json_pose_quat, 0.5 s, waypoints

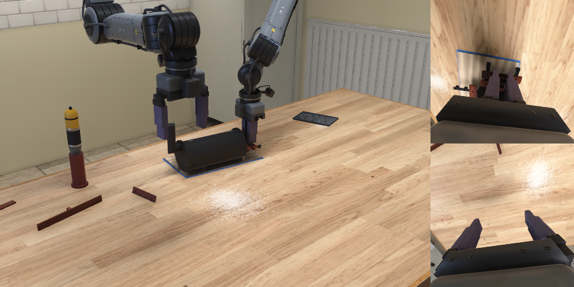R 557 -284 267, 0 0 -100, 0 100 0, 94. L 321 142 61, 0 0 -100, 99 -16 0, 17. Base. Camera 1395 -881 647, -72 59 -38, 64 77 -1
{"right": {"position": [0.557, -0.284, 0.267], "rotation": [0.000, -0.001, -1.000, 0.000], "gripper": 0.094}, "left": {"position": [0.321, 0.142, 0.061], "rotation": [0.000, 0.761, 0.649, 0.000], "gripper": 0.017}, "base": [0.000, 0.000, 0.000]}

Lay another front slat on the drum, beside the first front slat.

{"left": {"position": [0.320, 0.142, 0.060], "rotation": [-0.004, 0.761, 0.649, -0.002], "gripper": 0.032}}
